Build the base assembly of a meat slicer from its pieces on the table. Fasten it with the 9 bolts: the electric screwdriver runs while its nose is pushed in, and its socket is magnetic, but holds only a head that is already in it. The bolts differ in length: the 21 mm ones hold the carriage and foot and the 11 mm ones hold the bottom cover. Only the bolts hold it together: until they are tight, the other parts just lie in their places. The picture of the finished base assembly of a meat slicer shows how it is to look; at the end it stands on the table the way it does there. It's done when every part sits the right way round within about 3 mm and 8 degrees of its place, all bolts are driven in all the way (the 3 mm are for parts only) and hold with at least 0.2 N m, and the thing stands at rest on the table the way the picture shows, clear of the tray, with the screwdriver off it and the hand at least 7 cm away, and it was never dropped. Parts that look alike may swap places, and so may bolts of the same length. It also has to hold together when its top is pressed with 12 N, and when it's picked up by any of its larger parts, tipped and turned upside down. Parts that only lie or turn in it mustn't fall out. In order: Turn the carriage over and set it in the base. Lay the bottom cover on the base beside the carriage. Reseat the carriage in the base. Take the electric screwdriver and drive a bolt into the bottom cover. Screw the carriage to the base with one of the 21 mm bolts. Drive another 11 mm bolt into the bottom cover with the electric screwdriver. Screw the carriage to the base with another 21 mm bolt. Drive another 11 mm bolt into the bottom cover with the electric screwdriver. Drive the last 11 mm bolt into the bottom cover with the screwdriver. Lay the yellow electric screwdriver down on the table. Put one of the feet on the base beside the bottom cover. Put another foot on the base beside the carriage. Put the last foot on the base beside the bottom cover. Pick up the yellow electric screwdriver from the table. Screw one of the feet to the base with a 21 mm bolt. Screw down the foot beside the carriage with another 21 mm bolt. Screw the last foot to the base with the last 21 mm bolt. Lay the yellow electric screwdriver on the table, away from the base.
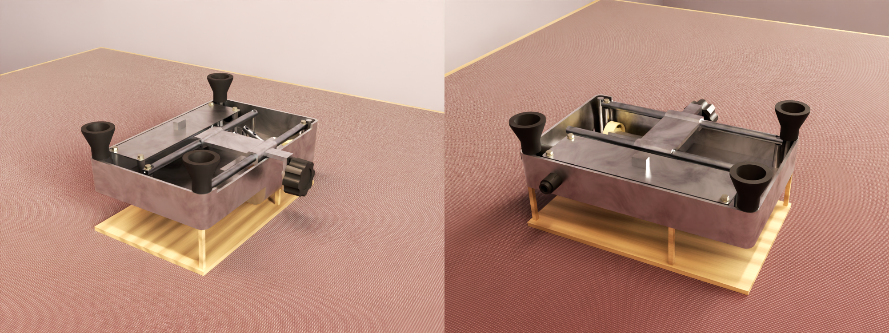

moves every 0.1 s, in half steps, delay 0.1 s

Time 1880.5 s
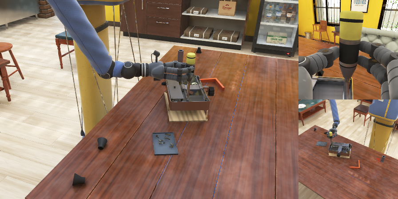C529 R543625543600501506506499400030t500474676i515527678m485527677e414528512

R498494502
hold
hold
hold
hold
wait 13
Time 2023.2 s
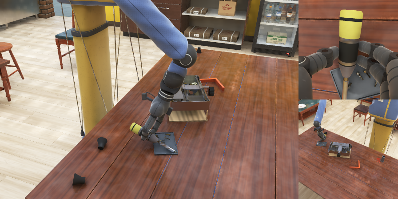C529 R498675493462593495534518592031t500473677i515526678m485526678e456516511

R500496506480494510500
R502496506480494510500
R500498506480492510500
R500496506480492510500
R500496506478492510500
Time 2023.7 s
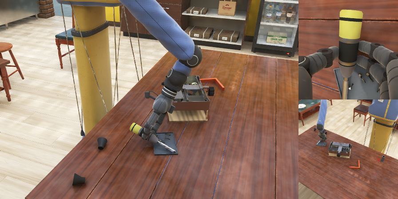C529 R498675493455586477526537589031t500473677i515526678m485526678e464519513

R500498506478492510500
R500498508480492510500
R502496508480492508500
R502496506482494508500e558516524
R500496504488496506500
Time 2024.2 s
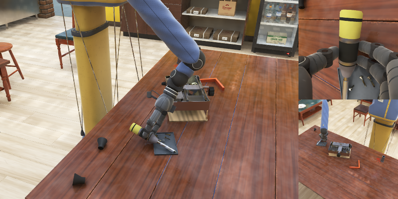C529 R498675494451576458515555582031t500473676i515526678m485526678e475524517

hold
R498494502
hold
hold
hold
